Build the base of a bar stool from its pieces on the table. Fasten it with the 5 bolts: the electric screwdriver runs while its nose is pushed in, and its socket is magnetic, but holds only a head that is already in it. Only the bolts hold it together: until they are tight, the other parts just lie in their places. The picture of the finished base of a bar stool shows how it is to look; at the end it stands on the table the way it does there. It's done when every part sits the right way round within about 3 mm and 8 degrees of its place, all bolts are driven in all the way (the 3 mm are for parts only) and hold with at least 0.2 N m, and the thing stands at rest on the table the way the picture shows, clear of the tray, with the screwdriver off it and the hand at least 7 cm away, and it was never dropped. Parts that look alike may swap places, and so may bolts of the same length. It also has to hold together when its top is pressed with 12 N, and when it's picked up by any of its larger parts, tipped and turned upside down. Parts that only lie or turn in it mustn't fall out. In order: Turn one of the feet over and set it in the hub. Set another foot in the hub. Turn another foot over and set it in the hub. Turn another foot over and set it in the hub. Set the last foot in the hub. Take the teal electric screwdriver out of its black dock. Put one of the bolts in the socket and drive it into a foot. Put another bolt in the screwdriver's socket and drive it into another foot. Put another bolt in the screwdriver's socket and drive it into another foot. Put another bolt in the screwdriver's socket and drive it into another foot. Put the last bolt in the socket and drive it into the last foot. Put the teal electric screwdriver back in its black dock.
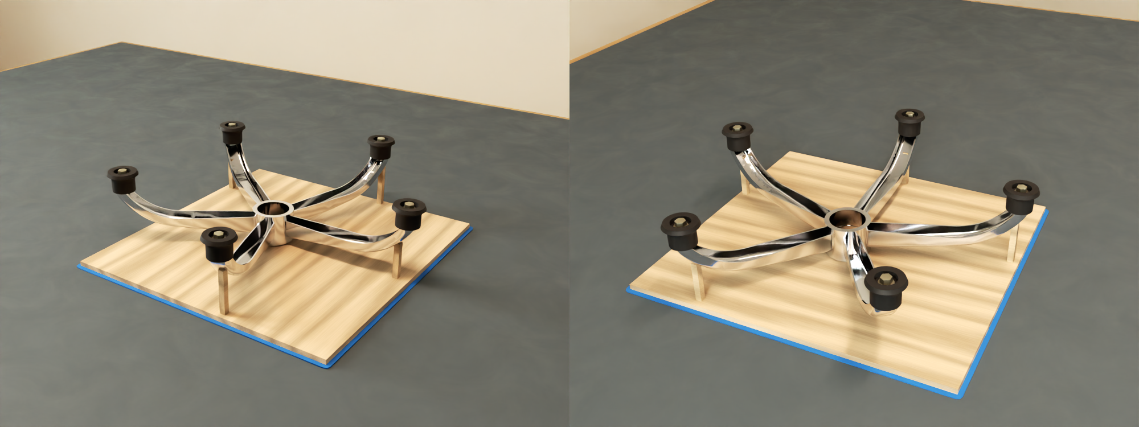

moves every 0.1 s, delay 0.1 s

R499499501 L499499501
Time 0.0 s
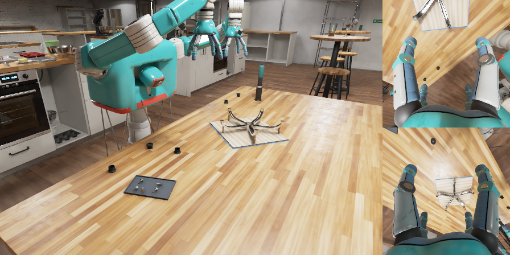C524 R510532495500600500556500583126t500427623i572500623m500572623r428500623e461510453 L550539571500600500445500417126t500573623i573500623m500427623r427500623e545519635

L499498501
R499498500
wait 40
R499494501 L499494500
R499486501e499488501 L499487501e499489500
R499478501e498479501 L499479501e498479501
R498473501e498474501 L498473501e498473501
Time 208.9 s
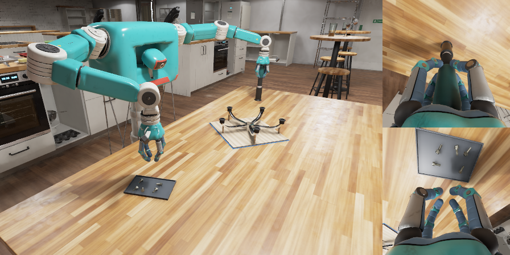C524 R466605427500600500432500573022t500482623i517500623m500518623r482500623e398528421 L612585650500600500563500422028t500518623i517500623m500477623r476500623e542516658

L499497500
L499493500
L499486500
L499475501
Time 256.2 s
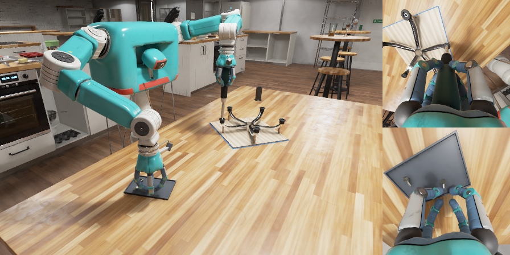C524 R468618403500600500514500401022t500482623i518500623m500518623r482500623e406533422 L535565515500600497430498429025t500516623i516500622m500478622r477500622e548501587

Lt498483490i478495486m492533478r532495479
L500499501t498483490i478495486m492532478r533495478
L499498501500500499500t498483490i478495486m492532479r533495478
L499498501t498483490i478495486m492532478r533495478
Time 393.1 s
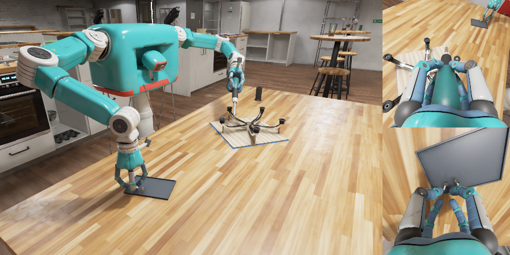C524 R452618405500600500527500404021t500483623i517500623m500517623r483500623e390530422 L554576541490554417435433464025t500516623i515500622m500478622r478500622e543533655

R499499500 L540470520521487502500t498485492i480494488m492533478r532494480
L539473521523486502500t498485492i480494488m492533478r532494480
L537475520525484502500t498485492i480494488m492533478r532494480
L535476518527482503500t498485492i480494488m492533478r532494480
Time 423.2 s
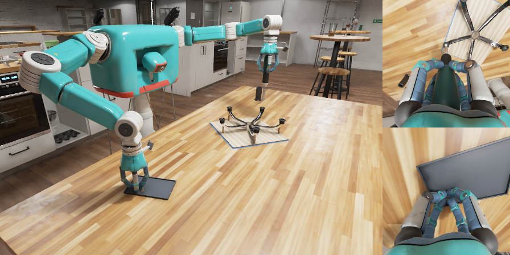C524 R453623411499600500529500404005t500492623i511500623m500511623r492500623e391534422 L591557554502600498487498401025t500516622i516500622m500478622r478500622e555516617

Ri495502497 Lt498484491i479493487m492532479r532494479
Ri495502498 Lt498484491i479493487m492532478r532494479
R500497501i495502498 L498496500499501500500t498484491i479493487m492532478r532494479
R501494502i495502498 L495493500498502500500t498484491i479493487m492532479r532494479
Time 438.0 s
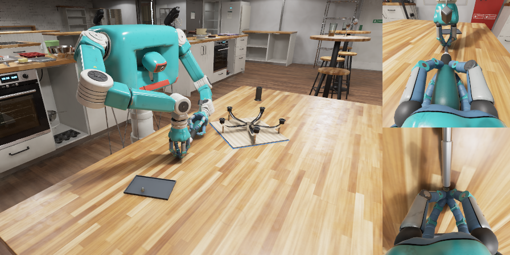C524 R487623460500600500544500410004t500491622i508500622m500508622r493500622e425547429 L501616503468519407429430510025t500516622i515500622m500478622r478500622e515593624

Lt498485492i479493487m493533478r532494479
Lt498485492i479493487m493533478r532494479
Lt498485492i479493487m493532478r532494479
Lt498485491i479493487m493532478r532494479
Lt498485491i479493487m493533478r532494479
Lt498485492i479493487m493533478r532494479
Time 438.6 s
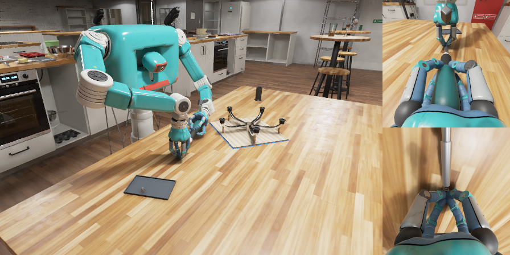C524 R487623460500600500544500410004t500491622i508500622m500508622r493500622e425547429 L501616503468519407429430510025t500516622i515500622m500478622r478500622e515593624

Lt498485492i479493487m493533478r532494479
Lt498485491i479493487m493532478r532494479
Lt498485491i479493487m493532478r532494479
Lt498485491i479493487m493533478r532494479
Lt498485492i479493487m493533478r532494479
L500497501499500500500t498485492i479493487m493533478r532494479
Lt498485492i479493487m493532479r532494479
Lt498485491i479493487m493532478r532494479
L499498500t498485492i479493487m493533478r532494479
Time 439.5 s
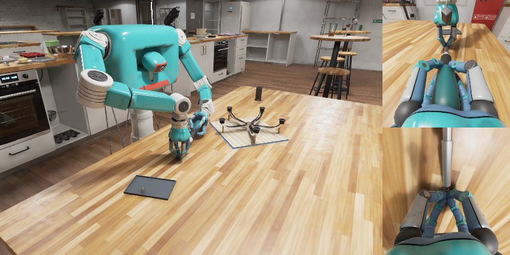C524 R487623460500600500544500410004t500491622i508500622m500508622r493500622e425547429 L501616503468518407429430511025t500516622i515500622m500478622r478500622e514593624

Lt498485492i479493487m493533478r532494479
Lt498485492i479493487m493533478r532494479
Lt498485491i479493487m493532478r532494479
Lt498485491i479493487m493532478r532494479
Lt498485492i479493487m493533478r532494479
Lt498485492i479493487m493533478r532494479
Lt498485492i479493487m493532478r532494479
Lt498485491i479493487m493532478r532494479
Lt498485491i479493487m493533478r532494479
Lt498485492i479493487m493533478r532494479
Lt498485492i479493487m493533478r532494479
Lt498485492i479493487m493532478r532494479
Lt498485491i479493487m493532478r532494479
Lt498485492i479493487m493533478r532494479
Lt498485492i479493487m493533478r532494479
Lt498485492i479493487m493533478r532494479
Lt498485491i479493487m493532478r532494479
Lt498485491i479493487m493532478r532494479
Lt498485492i479493487m493533478r532494479
Lt498485492i479493487m493533478r532494479
Lt498485492i479493487m493533478r532494479
Lt498485491i479493487m493532478r532494479
Lt498485491i479493487m493532478r532494479
Lt498485492i479493487m493533478r532493479
Lt498485492i479493487m493533478r532493479
Lt498485492i479493487m493533478r532493479
Lt498485491i479493487m493532478r532493479
Lt498485491i479493487m493532478r532493479
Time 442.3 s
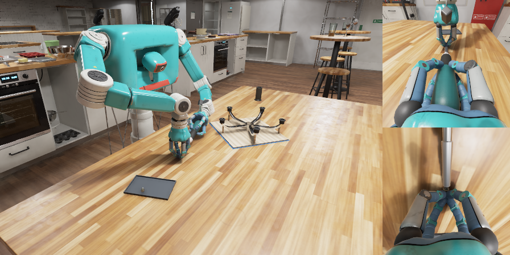C524 R487623460500600500544500410004t500491622i508500622m500508622r493500622e425547429 L501616503468518407429430511025t500516622i515500622m500478622r478500622e514593624

Lt498485492i479493487m493533478r532493479
Lt498485492i479493487m494533478r532493479
Lt498485492i479493487m493533478r532493479
Lt498485492i479493487m493532478r532493479
L498498500t498485492i479493487m493533478r532493479
L497497498t498485492i479493487m494533478r532493479
L497497496t498485491i479493487m494533478r532493479
L498497495t498485491i479493487m494532478r532493479
L498498495t498485491i479493487m494533478r532493479
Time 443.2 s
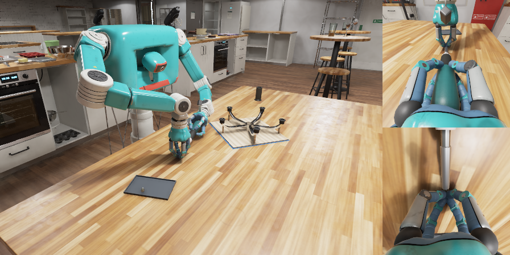C524 R487623460500600500544500410004t500491621i508500622m500508622r493500622e425547429 L500616502468518407429430511025t500516622i515500622m500478622r478500622e514593623

L498497495t498485492i479493487m494533478r532493479
Rt500501500 L498497495t498485492i479493487m494533478r532493479
L498498495t498485492i479493487m494533478r532493479
L497498495t498485492i479493487m494533478r532493479
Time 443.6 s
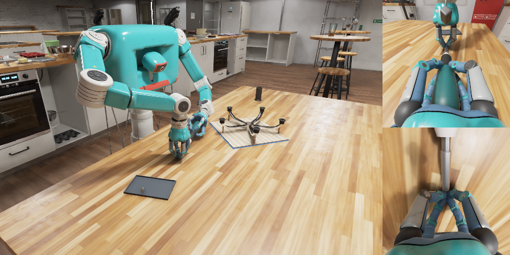C524 R486623460500600500544500410003t500492621i508500622m500508622r493500622e425547429 L500616500468519407429430510025t500516622i515500622m500478622r478500622e515593621

L496498496t498485492i479493487m494533478r532493479
L496497496t498485492i479493487m494533478r532493479
R500500503m500497499r502500499 L497498496t498485491i479493487m494533478r532493478
Ri498500499 Lt498485491i479492487m494533478r532493478
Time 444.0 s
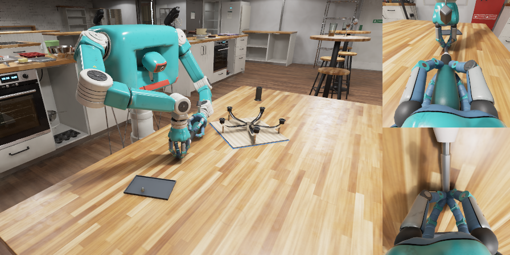C524 R486623460499600500544500410003t500492621i508500622m500508622r493500622e425547429 L500616499468519407429430510025t500516622i515500622m500478622r478500622e515594620

Rt500499500m500498499 Lt498485492i479492488m494533478r532493479
Rr501500499 L498497499t498485492i479492487m494533478r531493480
Rm500498499 L499497501t498485492i479492488m494533478r531493480
Rt500498501i499500500m500499499r500500499 L500497503t498485492i479492487m494533478r532493479
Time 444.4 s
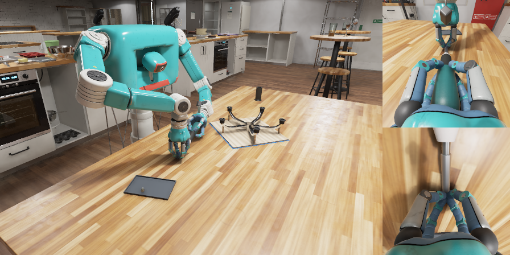C524 R486624459499600500544500410003t500492621i508500622m500509622r493500622e425547429 L500616499468519407429430510025t500516622i515500622m500478622r478500622e514594620

Rt500495502i504500501m500503501r496500501 L500496505t498485492i479492487m494533478r532493479
R500499503t500491502i510500501m500509501r490500501 L501496506t498485491i479492487m494533478r532493479
Rt500490502i512500501m500510501r489500502 L501496506t498485492i479492487m494533478r531493480
Rt500491501i509500501r491500501 L502494507t498485492i479492487m494533478r531493480
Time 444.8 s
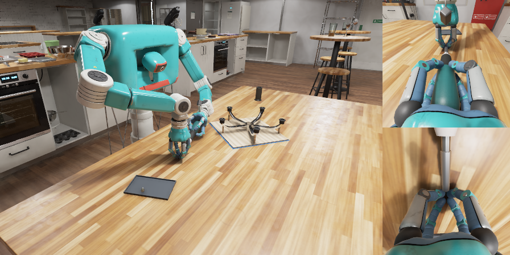C524 R487624460500600500544500410014t500486623i513500622m500513623r487500622e425547429 L500616501468519407429430510025t500516622i515500622m500478622r478500622e515593622

Rt500496501 L503493511t498485491i479492487m494533478r532493479
Rt500499500 L504492514t498485491i479492487m494533478r532493479
L503493512t498485491i479492487m494533478r532493479
Rm500501500 L501495507t498485492i479492487m494533478r531493480
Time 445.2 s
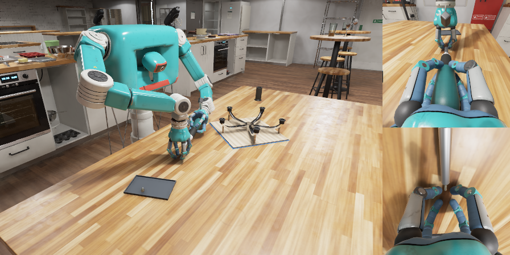C524 R486624460500600500544500410025t500480624i519500623m500519623r481500623e425548429 L502614506468518407429430510025t500516622i515500622m500478622r478500622e516592626

L499496503t498485492i479492487m494533478r531493480
Lt498485491i479492487m494533478r532493479
Lt498485491i479492487m494533478r532493479
Lt498485491i479492487m494533478r532493479
Lt498485492i479492487m494533478r531493480
Lt498485492i479492487m494533478r531493480
Lt498485491i479492487m494533478r532493479
Lt498485491i479492487m494533478r532493479
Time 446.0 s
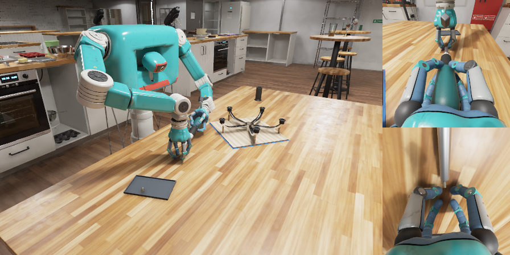C524 R486624460500600500544500410026t500481623i519500623m500520623r481500623e425548429 L502613507468518407429430511025t500516622i515500622m500478622r478500622e516592628

Lt498485491i479492487m494533478r532493479
Lt498485492i479492487m494533478r531493480
Lt498485492i479492487m494533478r531493480
Lt498485491i479492487m494533478r532493479
Lt498485491i479492487m494533478r532493479
Lt498485491i479492487m494533478r531493479
Lt498485492i479492487m494533478r531493480
Lt498485492i479492487m494533478r531493480
Lt498485491i479492487m494533478r532493479
Lt498485491i479492487m494533478r532493479
Lt498485491i479492487m494533478r531493479
Lt498485492i479492487m494533478r531493480
Lt498485492i479492487m494533478r531493480
Lt498485491i479492487m494533478r532493479
Lt498485491i479492487m494533478r532493479
Lt498485492i479492487m494533478r531493480
Lt498485492i479492487m494533478r531493480
Lt498485492i479492487m494533478r531493480
Lt498485491i479492487m494533478r532493479
Lt498485491i479492487m494533478r532493479
Lt498485492i479492487m494533478r531493480
Lt498485492i479492487m494533478r531493480
Lt498485492i479492487m494533478r531493480
Lt498485491i479492487m494533478r532493479
Lt498485491i479492487m494533478r532493479
Lt498485492i479492488m494533478r531493480
Lt498485492i479492487m494533478r531493480
Lt498485492i479492487m494533478r531493480
Lt498485491i479492487m494533478r532493479
Lt498485491i479492487m494533478r532493479
Lt498485492i479492487m494533478r531493480
Lt498485492i479492487m494533478r531493480
Lt498485492i479492487m494533478r531493480
Lt498485492i479492488m494533478r532493480
Lt498485491i479492487m494533478r532493479
Lt498485491i479492487m494533478r532493479
Lt498485491i479492487m494533478r532493479
Lt498485492i479492487m494533478r531493480
Lt498485492i479492487m494533478r531493480
Lt498485492i479492487m494533478r532493479
Lt498485492i479492487m494533478r532493479
Lt498485492i479492488m494533478r532493480
R499497500 L500497502t498485492i479492488m494533478r531493480
R498494498500501500500 L502494505t498485492i479492487m494533478r531493480
